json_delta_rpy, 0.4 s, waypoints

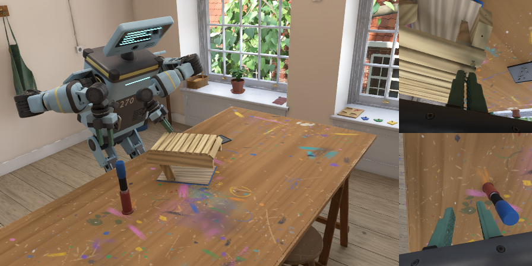R 424 -428 280, 0 0 -100, 91 41 0, 35. L 412 -50 193, 45 27 -85, -51 86 0, 6. Base. Camera 1550 -1178 868, -59 70 -40, 78 62 -6

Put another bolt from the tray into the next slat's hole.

{"right": {"position": {"x": 0.3, "y": -0.2, "z": 0.0}}, "left": {"position": {"x": 0.0, "y": -0.1, "z": 0.0}, "grip": 0.19}, "base": {"forward": 0.2, "left": 0.1, "turn_left": 0.0}}
